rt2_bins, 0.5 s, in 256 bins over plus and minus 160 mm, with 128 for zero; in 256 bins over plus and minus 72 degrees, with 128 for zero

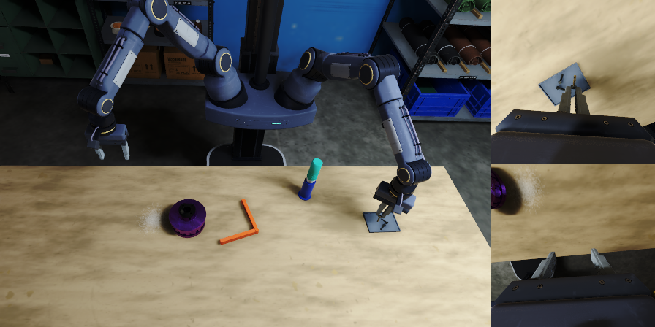R 435 -517 152, 0 0 -100, 0 -100 0, 68. L 604 370 67, 1 -1 -100, -55 -83 1, 8. Base. Camera 1146 -197 987, -63 10 -77, 5 100 8

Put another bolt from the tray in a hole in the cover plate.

0 128 128 128 128 128 128 97 127 66 185 110 129 162 255 128 128 128
